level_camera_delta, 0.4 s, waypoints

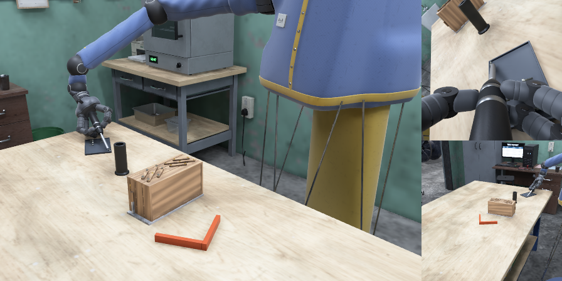R -433 543 1490, 51 45 -73, -78 60 -17, 16, tips 0 -23 158, 15 18 158, -15 11 160. Base. Camera 593, 0 37 93, 100 0 0

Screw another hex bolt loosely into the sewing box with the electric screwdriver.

R508501499501500500485t500511495i500485491m500494497 B500500500
